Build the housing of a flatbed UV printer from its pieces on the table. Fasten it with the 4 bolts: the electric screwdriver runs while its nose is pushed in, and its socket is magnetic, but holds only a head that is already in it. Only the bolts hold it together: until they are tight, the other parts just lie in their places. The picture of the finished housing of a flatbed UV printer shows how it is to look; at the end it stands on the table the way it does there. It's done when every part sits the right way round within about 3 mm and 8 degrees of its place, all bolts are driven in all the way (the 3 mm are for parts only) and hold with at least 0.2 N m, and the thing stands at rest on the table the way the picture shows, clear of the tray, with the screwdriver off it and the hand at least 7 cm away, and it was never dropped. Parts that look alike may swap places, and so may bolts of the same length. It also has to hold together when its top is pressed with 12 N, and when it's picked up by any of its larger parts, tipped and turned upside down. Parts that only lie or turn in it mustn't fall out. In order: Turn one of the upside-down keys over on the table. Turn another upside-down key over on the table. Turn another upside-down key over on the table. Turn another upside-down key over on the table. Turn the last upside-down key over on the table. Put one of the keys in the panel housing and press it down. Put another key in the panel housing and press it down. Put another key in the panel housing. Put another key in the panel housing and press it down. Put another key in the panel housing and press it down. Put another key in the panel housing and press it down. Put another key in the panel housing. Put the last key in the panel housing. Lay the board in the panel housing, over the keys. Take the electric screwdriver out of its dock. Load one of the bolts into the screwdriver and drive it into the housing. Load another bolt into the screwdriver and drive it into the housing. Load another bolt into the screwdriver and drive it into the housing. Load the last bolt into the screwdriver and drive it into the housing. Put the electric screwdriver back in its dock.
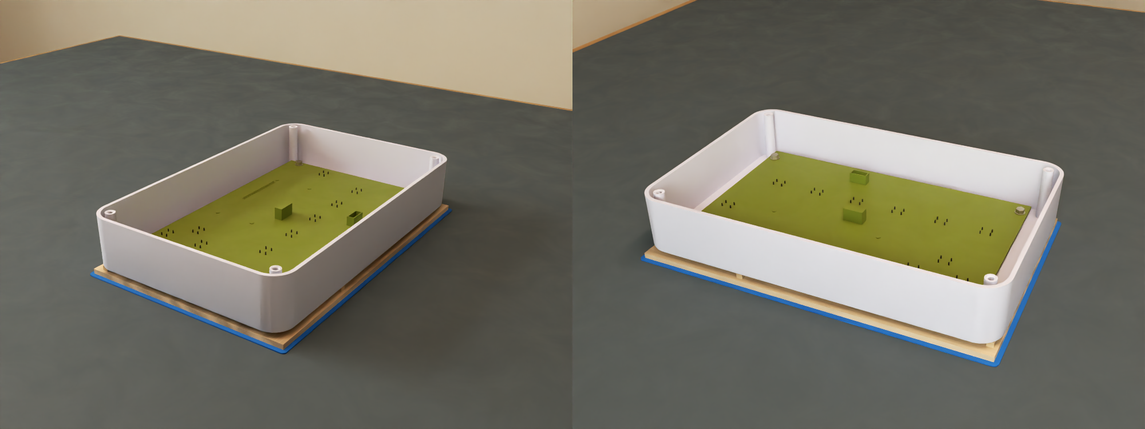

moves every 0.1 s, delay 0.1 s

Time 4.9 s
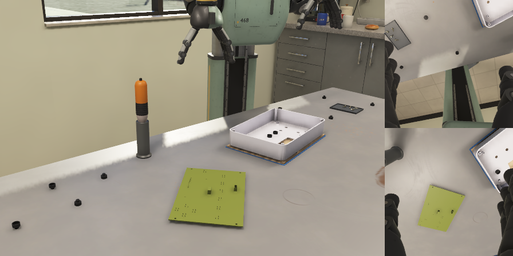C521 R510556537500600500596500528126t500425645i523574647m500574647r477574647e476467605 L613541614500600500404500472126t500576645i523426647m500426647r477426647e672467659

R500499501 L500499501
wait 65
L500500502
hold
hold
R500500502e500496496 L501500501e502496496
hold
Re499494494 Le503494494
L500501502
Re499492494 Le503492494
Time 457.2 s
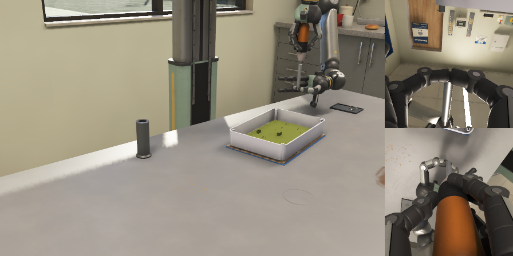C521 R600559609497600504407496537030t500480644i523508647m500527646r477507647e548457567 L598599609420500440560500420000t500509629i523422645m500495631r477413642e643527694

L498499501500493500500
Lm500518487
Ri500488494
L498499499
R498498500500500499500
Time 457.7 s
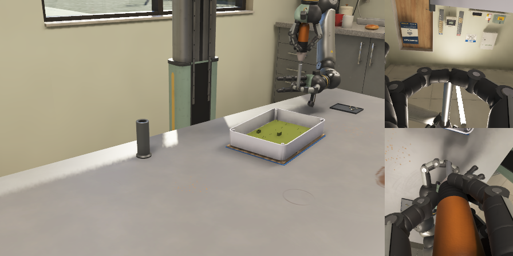C521 R600559609497600504407496537030t500480644i523508647m500527646r477507647e547457567 L598599609424500435565501424000t500509629i523422645m500495631r477413642e643527697

hold
Rt500526488
hold
hold
hold
hold
hold
hold
hold
hold
hold
hold
hold
hold
hold
hold
hold
hold
hold
Rr500489495
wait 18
L498500500t500489492m500516488
Lt500495497m500508496r500499499
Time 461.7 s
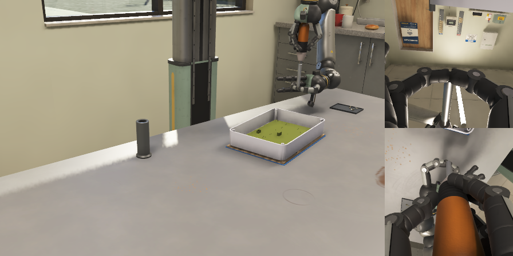C521 R600559609498600503407496537030t500480644i523508647m500527646r477507647e547457567 L598599609424500435565501424000t500509629i523422645m500495631r477413642e643527697

Lt500501500m500501500r500499500
Lm500499500
Lt500501500r500499499
Lt500501500m500498500
Lt500503500m500497500r500501501
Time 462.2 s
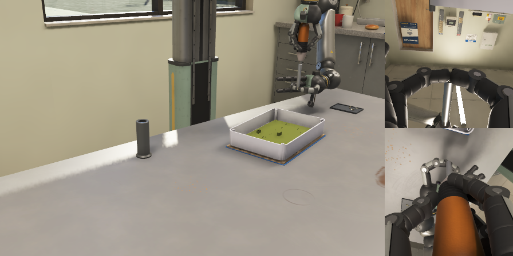C521 R600559609498600503407497537030t500480644i523508647m500527646r477507647e547457567 L598599609424500435565501424000t500510629i523422645m500494631r477414642e643527697

Lt500506500i500496498m500494500r500499499
Lt500507500i500487493r500491494
Ri500488495 Lt500504500i500484491m500496500r500493495
Lt500501500i500485490r500487490
Lt500498500i500488491
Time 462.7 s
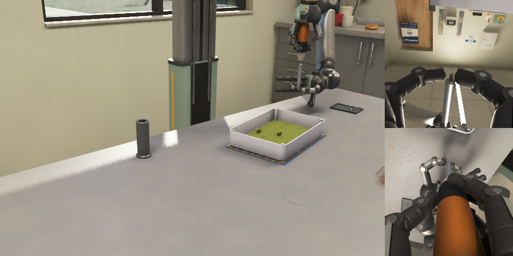C521 R600559609498600504407497537030t500480644i523508647m500527646r477507647e547457566 L598599609424500435565501424010t500516629i523409638m500488631r477408638e642527697

Li500491493r500493494
R498491501 Lr500495496
R498482500
R492483496 Li500499499r500498498
R483491490 L499499501
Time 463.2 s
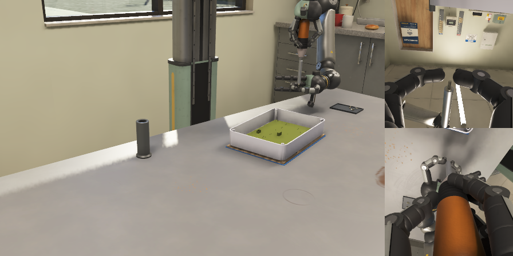C521 R599554609498600504407497537030t500480644i523508647m500527646r477507647e545454565 L598599609424500435565501424009t500514629i523398630m500488631r477398629e643527697

R475505483 L504499505
R470518478e480507479 L512499512r500497497
R468524477 L520500515504500497500
R468524478 L524502516511499495500
R474522483 L528504516518499492500e528464502
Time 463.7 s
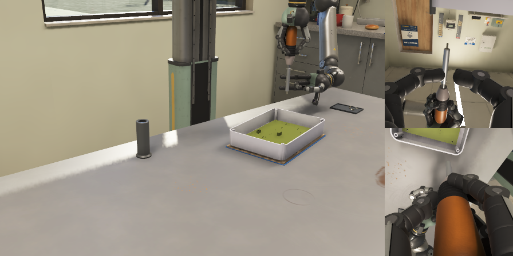C521 R584564598498600504407497537030t500480644i523508647m500527646r477507647e534458554 L607600615425508435566504425009t500514629i523397629m500488631r477400631e646521700

R483519488 L531506516522498490500
R490517494 L534507516525497489500e524454506
R496514499 L533507516525496488500e517460512
R498508501 L532506516525496487500e512467513
R498502501 L532505516525495487500
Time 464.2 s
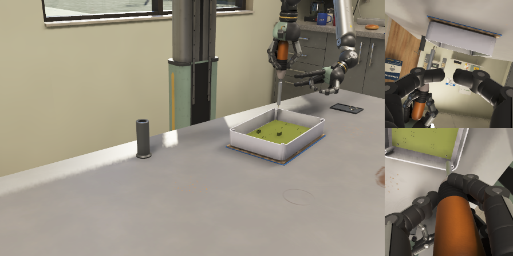C521 R580573594498600504407497537030t500480644i523508647m500527646r477507647e531464551 L624605623434546441572520434009t500514629i523397629m500488631r477399631e657502704

L532505515524494487500e507476503
L532507514524492487500e504484501
L531507513523491486500
L531507513523491485500
L531508513522490485500
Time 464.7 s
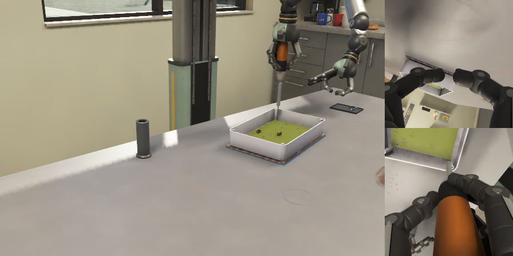C521 R580573594498600504407497537030t500480644i523508647m500527646r477507647e531464552 L644610633460585465588524458009t500514629i523397629m500488631r477399631e661489706

R499498500 L532508513521489484500
L532508513520489483500
L531508512519489482500
Rt500525488 L526510510516490484500e499510477
L520513508512492487500
